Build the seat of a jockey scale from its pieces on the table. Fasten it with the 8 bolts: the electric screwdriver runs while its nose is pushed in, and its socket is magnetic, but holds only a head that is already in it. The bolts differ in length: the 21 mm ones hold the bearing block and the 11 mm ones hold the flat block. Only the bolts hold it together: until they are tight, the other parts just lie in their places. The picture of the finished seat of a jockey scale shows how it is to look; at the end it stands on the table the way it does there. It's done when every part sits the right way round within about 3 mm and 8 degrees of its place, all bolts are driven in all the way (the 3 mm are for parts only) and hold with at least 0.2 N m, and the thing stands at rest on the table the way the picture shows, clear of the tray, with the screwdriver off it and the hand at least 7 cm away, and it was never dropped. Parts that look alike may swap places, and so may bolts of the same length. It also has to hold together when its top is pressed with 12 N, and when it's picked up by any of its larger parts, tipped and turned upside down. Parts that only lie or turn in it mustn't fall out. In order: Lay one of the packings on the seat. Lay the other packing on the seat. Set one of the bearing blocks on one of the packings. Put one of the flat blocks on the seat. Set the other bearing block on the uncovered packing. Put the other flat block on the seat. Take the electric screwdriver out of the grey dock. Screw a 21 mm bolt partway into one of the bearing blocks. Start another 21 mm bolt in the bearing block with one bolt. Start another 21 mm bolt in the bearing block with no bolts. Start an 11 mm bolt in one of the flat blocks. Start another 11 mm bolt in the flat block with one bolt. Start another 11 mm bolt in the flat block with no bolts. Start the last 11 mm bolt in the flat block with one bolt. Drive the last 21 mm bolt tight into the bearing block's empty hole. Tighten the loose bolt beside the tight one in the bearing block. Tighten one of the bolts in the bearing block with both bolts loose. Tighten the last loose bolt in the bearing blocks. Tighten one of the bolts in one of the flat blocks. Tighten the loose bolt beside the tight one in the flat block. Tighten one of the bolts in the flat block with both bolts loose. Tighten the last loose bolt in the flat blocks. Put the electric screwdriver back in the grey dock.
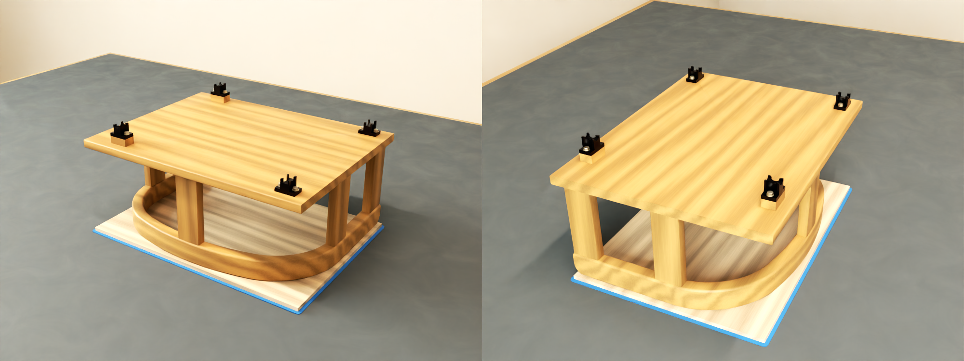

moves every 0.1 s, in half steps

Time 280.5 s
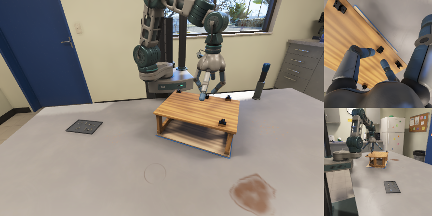C530 R546564402500600500590500456028t500476658i624500638m500523657r376500638e493471443

hold
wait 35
R501502504
R502506508
R505514511
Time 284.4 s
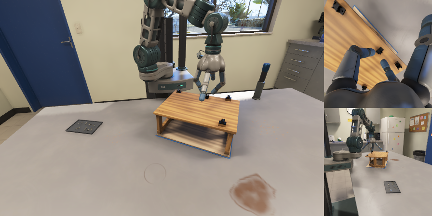C530 R547565403500600500590500456028t500476658i624500638m500523657r376500638e493471443

R506522513
R503524510
R501520504500498500500
R500516500
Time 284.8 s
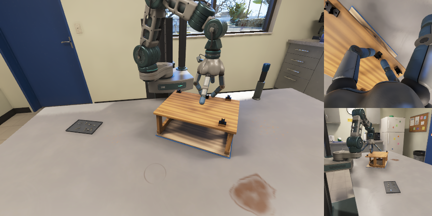C530 R547570404500600500590500457028t500476658i624500638m500523657r376500638e494472442

R500510500
hold
hold
Rt500504500m500497500
Rt500506500m500495500
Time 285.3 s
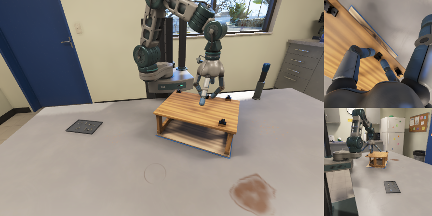C530 R547570404500600500590500457027t500477658i624500638m500523657r376500638e495472442

hold
Rt500506500m500495500
Rt500506500m500495500
Rt500506500m500495500
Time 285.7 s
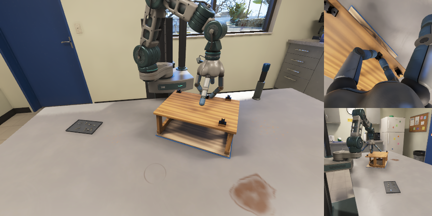C530 R547570404500600500590500457014t500484658i624500638m500517657r376500638e495472442

Rt500506499m500495500
Rt500503498m500496498
Ri498500502m500495497r503500503
Ri497500503r504500504
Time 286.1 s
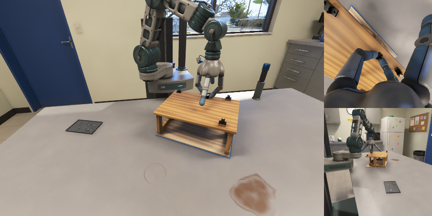C530 R547570404500600500590500457011t500486658i624500638m500517658r377500639e495472442

Ri496500504r505500504
Ri495500504r504500503
Ri494500505r503500502
Ri493500505r506500504
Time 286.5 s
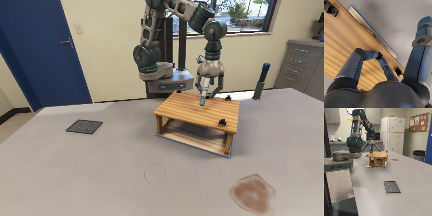C530 R547570404500600500590500457011t500486658i618500643m500516657r382500643e495472442

Rr506500505
Ri495500504r505500504
R500496500
R500492500
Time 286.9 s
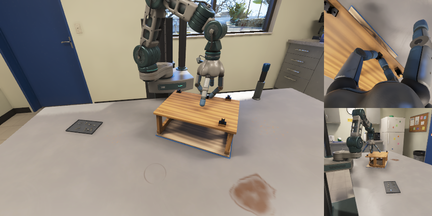C530 R547570404500600500590500457011t500486658i613500647m500516657r388500648e495472442

R493480498500506500500
R483468492500514500500
R457464481500532500500
R431468469500552500500
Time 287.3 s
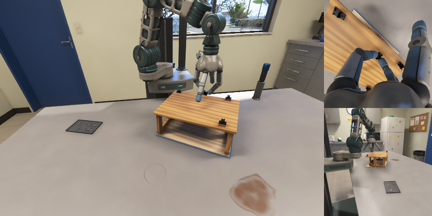C530 R543564402500600500584500446011t500486657i612500648m500516657r388500648e490471444

R413476463500566500500
R407482461501572502500
R402488458501576502500
R399494455500576500500
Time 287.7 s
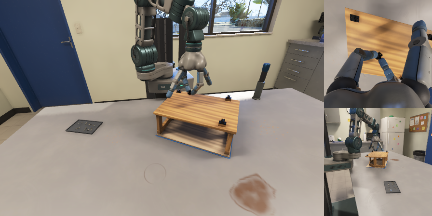C530 R523560394500600500545500411011t500486657i612500648m500516657r388500648e480469447

R395500456500576500500e459504501
R397502456500576500500
R399506457500574500500
R407514455500572500500
